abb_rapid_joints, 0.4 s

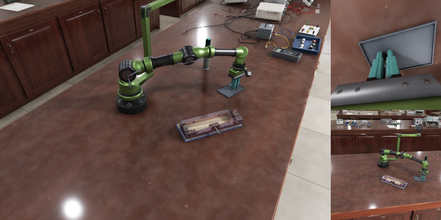R joints -40 76 25 28 -53 95 -132, 428 440 775, -1 0 -100, -42 -91 0, 11. Camera 727 -774 1572, -42 65 -63, 85 53 -2
MoveAbsJ [-40.0,75.7,24.7,27.8,-52.7,94.7,-132.4], vmax, fine, tool0;
g_MoveTo 10.6;

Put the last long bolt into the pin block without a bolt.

MoveAbsJ [-38.3,71.5,24.9,30.6,-51.3,95.5,-129.4], vmax, fine, tool0;
g_MoveTo 0.0;
